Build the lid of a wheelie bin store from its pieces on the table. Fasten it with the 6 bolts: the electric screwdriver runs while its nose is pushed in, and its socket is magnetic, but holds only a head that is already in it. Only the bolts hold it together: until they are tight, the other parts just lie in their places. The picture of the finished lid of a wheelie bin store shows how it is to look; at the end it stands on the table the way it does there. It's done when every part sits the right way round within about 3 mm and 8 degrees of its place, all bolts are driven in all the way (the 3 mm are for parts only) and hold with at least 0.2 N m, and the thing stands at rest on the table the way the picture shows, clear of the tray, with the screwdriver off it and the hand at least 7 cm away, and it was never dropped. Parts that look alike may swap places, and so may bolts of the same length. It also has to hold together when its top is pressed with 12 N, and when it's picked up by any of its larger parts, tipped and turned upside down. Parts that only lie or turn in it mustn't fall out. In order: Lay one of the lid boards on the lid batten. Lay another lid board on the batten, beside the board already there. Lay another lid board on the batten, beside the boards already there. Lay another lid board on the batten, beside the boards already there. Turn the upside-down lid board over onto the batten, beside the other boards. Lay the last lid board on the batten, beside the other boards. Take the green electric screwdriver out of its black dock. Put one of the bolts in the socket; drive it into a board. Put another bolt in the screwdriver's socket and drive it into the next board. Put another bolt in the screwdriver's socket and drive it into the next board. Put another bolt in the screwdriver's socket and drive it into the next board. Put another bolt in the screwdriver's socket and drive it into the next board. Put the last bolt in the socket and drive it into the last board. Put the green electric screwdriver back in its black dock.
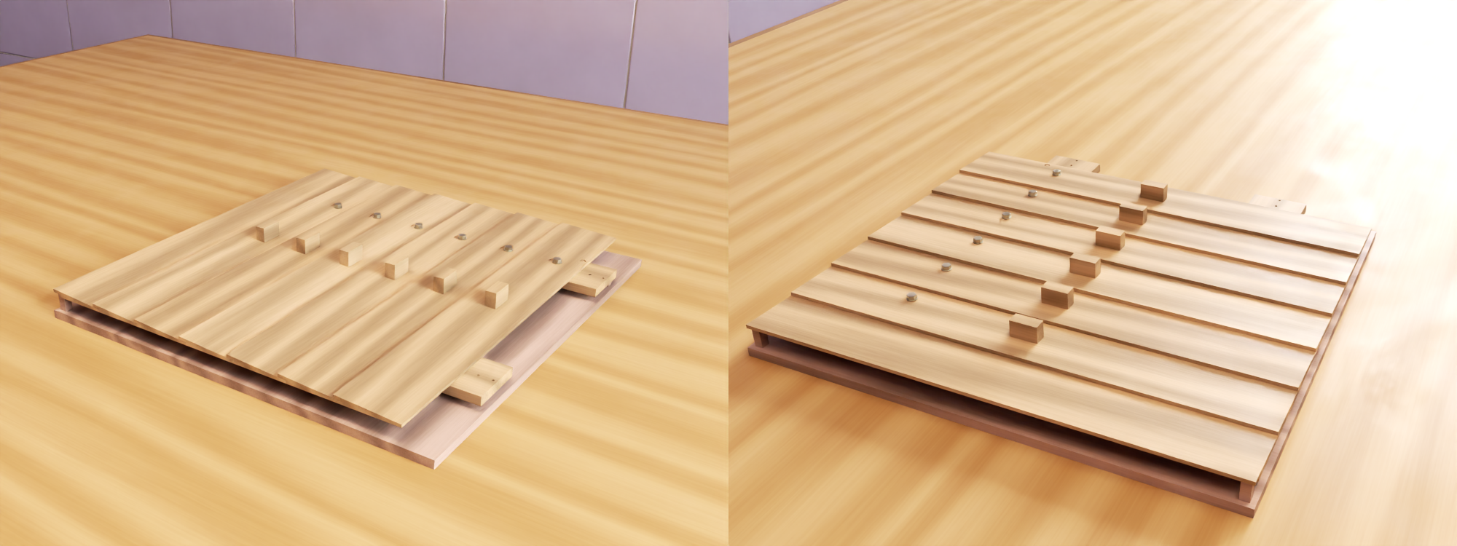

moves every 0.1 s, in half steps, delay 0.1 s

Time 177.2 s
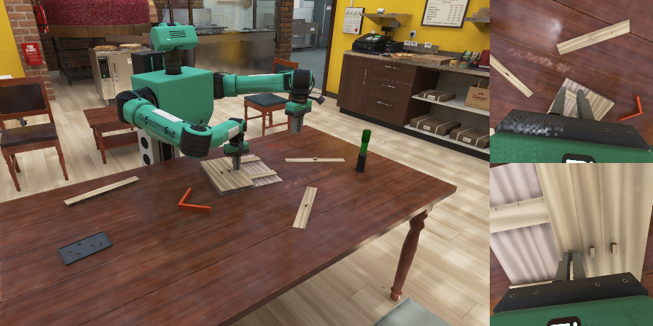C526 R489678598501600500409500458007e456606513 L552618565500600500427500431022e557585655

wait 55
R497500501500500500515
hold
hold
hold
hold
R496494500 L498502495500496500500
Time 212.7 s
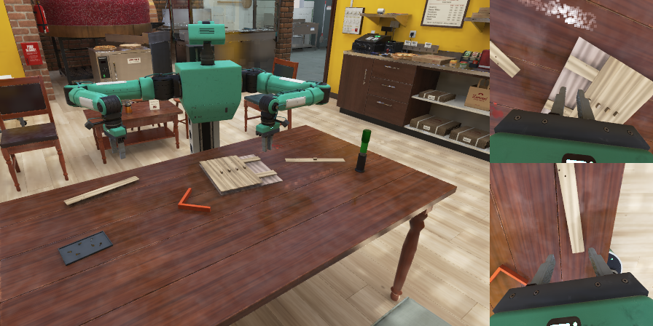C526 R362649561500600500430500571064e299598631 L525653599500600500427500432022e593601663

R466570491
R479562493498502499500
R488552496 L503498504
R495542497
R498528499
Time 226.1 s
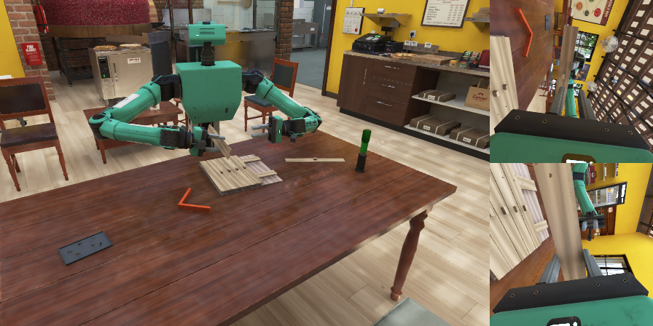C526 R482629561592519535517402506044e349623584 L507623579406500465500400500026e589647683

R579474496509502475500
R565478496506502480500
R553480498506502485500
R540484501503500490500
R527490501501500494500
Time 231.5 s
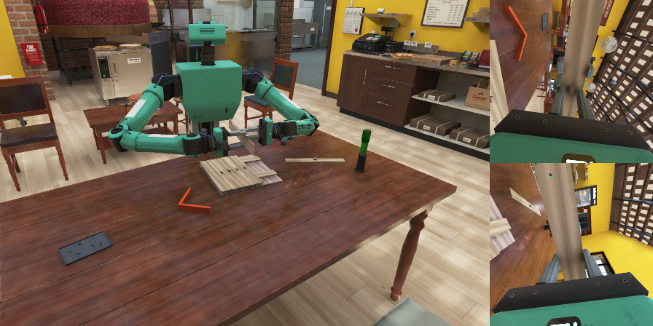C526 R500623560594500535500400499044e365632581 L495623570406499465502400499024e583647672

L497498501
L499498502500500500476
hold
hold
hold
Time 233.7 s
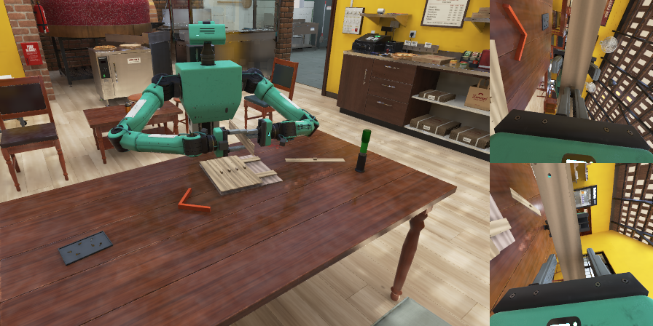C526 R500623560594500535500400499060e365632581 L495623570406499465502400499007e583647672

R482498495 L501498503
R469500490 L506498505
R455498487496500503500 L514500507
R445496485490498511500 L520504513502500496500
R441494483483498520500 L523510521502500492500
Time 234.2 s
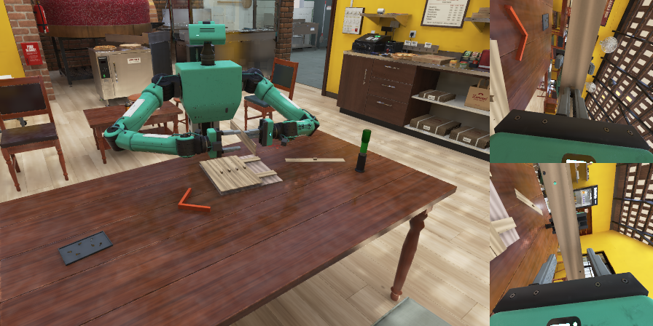C526 R491623557594504535503400502060e358630583 L497624571406500465501400499007e585647674

R437494483476498533500 L519520533507498483500
R432496483469496542500 L511530544509500473500
R427496480461492552500 L506538557514500460500
R424498478459490557500 L506544566521500448500
R420496476456488563500 L509548573526500437500
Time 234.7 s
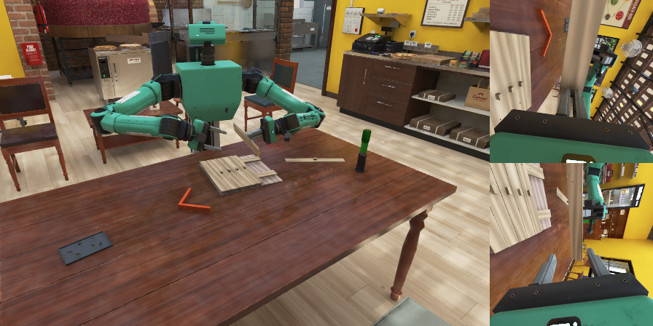C526 R474623551582548531539414532060e349607581 L500632583411530466473405487007e595633681

R419498478458484564500e505404494 L512552572526500433500
R420496476459482564500 L513556566527500431500
R418494475461480565500 L514560559528498429500
R417494477467480564500 L514570550528498429500
R422488477471480559500 L514572541526498430500
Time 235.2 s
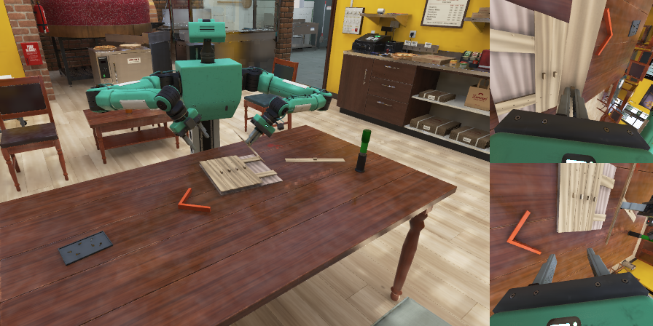C526 R452622544538591514566462565060e351586581 L503648600447582480425443466007e598612676

R426486482478482551500 L515576535525498432500
R434486483482484543500 L514576530522498437500e454476415
R444488486488488532500e512472504 L511568522518498448500
R456490488492490523500 L508560515513498462500
R473490495494494515500 L504548509510500476500
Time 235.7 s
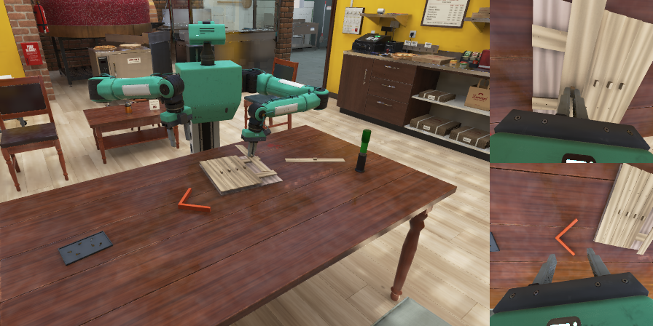C526 R436619538504600502565496576060e353577582 L506667606493600497410493458007e589607657

R487498500 L503542508505500487500
R496498500498498504500 L503528504501500494500
L501516503501500498500
hold
hold
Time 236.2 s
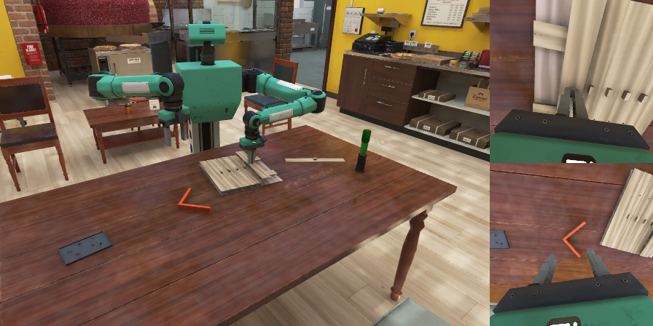C526 R434619537500600500564500577060e353576582 L507674607500600500409500458007e586609654

hold
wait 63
L501500503
L502508501
L503514499
L501514498498500499500
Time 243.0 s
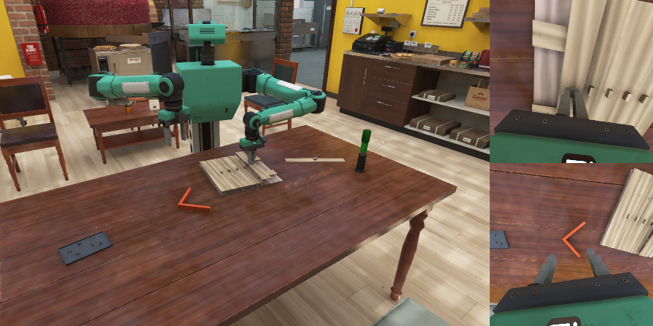C526 R434619538500600500564500577060e353576582 L507675606500600500409500458007e586610654

L500512500
L499508502
L502504501
L503502504
hold
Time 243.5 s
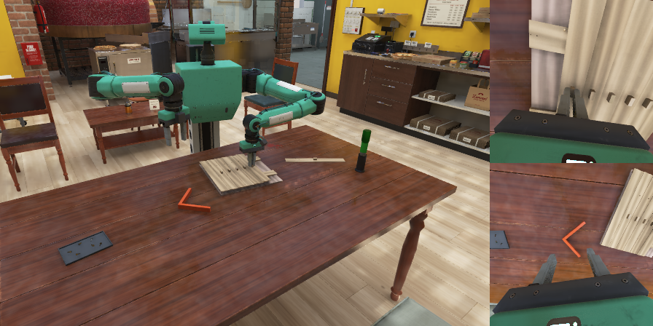C526 R434619538500600500564500577060e353576582 L507677606500600499409500458007e586611654

L499500506
L497500505
L496500503
L496500500
L498500499
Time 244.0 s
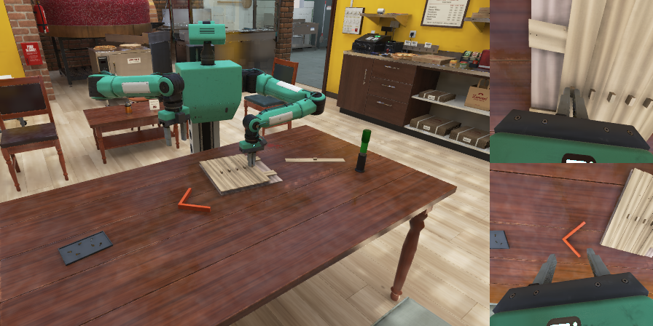C526 R434619538500600500564500577060e353576582 L507678606501600500409500458007e586611654

L499502497
L503504499
L502506501
hold
L499506502
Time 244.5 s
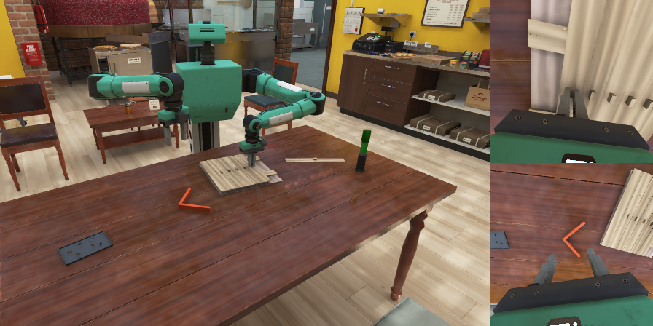C526 R434618538500600500564500577060e353576582 L507678606500600500409500458007e586612654

L499502502
L498500504
hold
hold
L499500502500500500500
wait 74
L499500502500500500515
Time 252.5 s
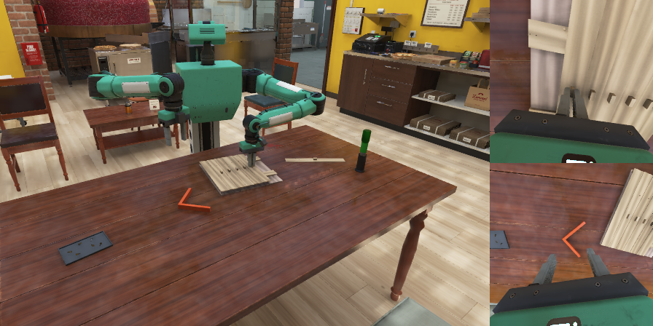C526 R434619538500600500564500577060e353576582 L507678606500600500409500458007e586612654

hold
hold
hold
L501498503
L501492503
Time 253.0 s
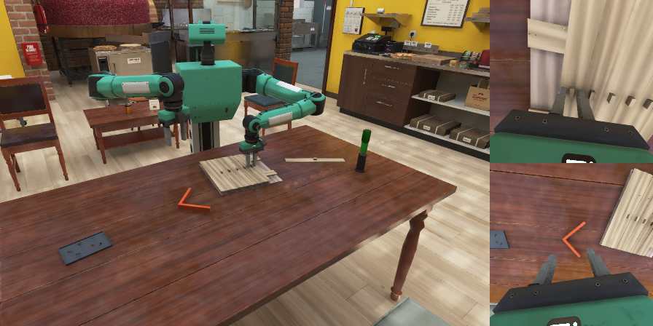C526 R434619538500600500564500577060e353576582 L507678606500600500409500458022e586612654

L503484504
L511472506
L521464507500498500500e515476515
L538460513500492500500
L555460520500486500504
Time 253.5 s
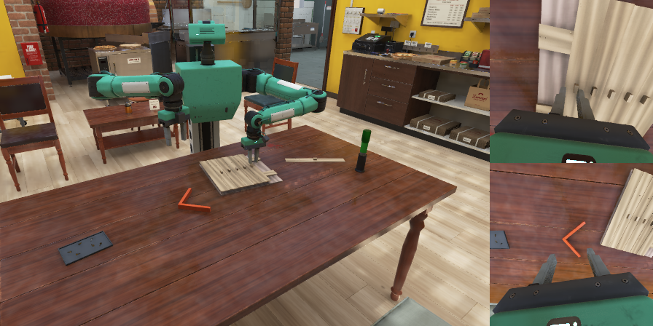C526 R434618537500600500564500577060e353576582 L511671607500600500410500456022e589607658

L573464529500476500500
L587468532500468500500
L594474536500460500500
L599480536500454500500e546484594
L599486536500450500500
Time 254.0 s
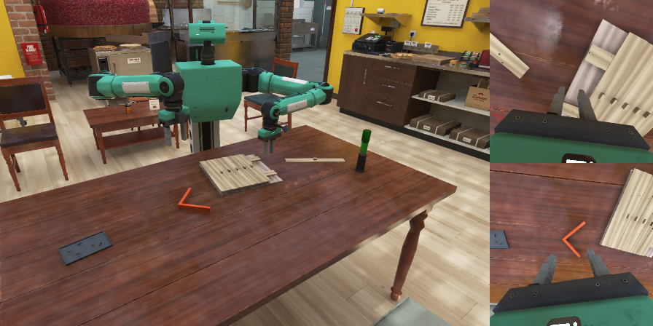C526 R434618538500600500564500577060e353576582 L533664616500600500428500431026e601603679

L600490534500448500500
L599494536500446500500
L599496536500446500500
L599500536500448500500
L598504533501450498500
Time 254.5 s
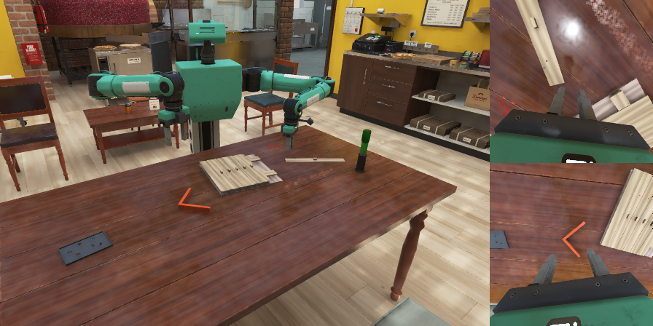C526 R434618538500600500564500577060e353575582 L559663625500600499468499405026e607602705

L593506533501456498500
L587508532500462500500
L575508528500470500500
L564512525501478498500
L550514517501488498500
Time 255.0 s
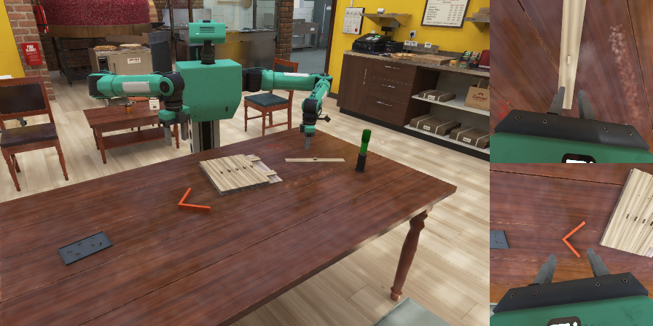C526 R434618538500600500564500577060e353575582 L581665633500600500499500400026e608601722

L536514512500494500500
L523512508
L511508506
hold
hold
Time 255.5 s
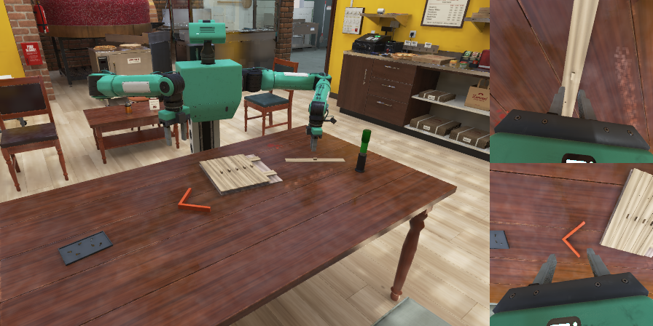C526 R434618538500600500564500577060e353575582 L586668635500600500502500400026e607601725

hold
hold
hold
hold
hold
L499498502
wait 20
L499500502
L502510501
L506522501500498500503
L512536502
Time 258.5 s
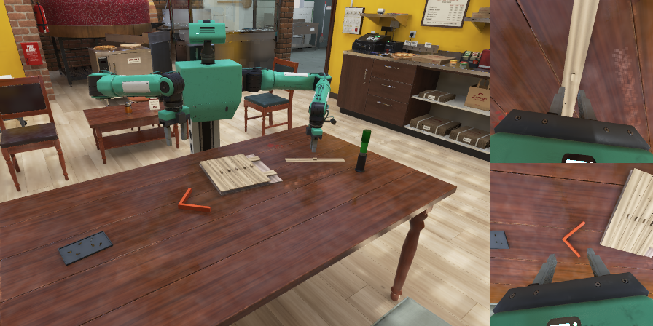C526 R434618538500600500564500577060e353575582 L587671635500600500502500400029e607602725

L515546501500500500495
L510546503
L504536502
L499522502
L498512499
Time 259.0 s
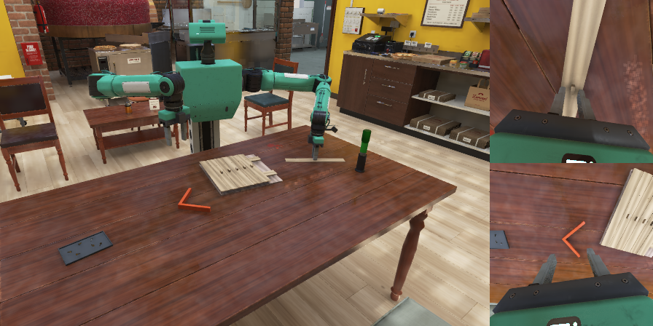C526 R434618538500600500564500577060e353575582 L590681635500600500502500400024e607604724

hold
hold
L499498502500500500476
hold
hold
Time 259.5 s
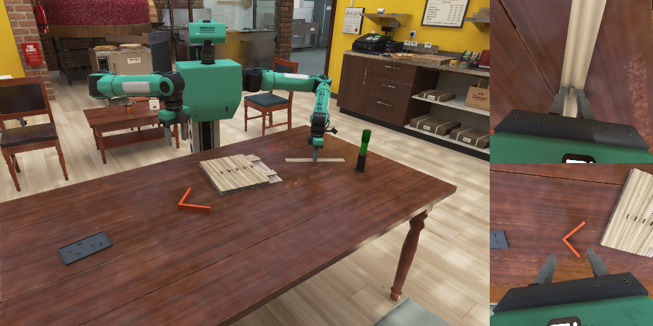C526 R434618538500600500564500577060e353575582 L590682635500600500502500400007e607604724

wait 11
L497496501
L497490501
L494482499
L488470498
L476460494498504499500
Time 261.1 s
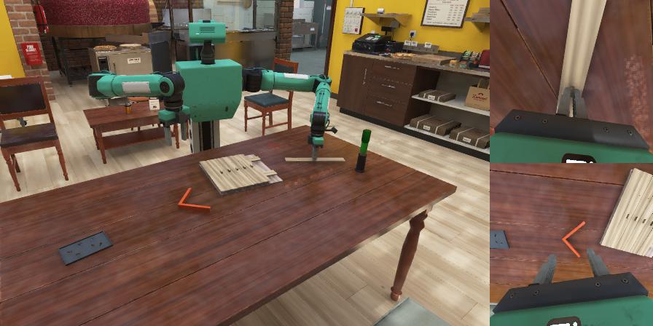C526 R434618538500600500564500577060e353575582 L589680635500600500503500400007e607604724

L460452490500512500500
L442450485500520500500
L427454480500528500500
L418460475500536500500e500496444
L414468475500542500500
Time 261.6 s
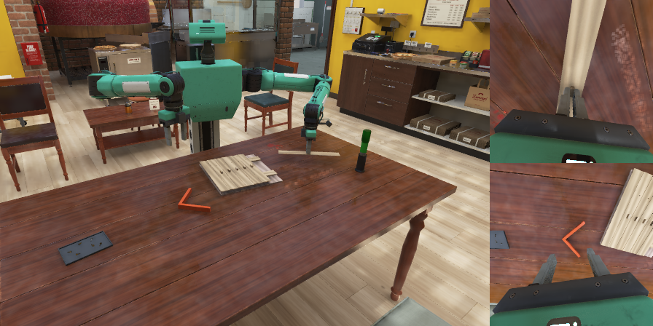C526 R434618538500600500564500577060e353575582 L576668631500600500486500401007e608603716

L407474474500546500500
L402478471500550500500
L399484469500554500500e486504407
L398492471500556500500
L399498472500554500500
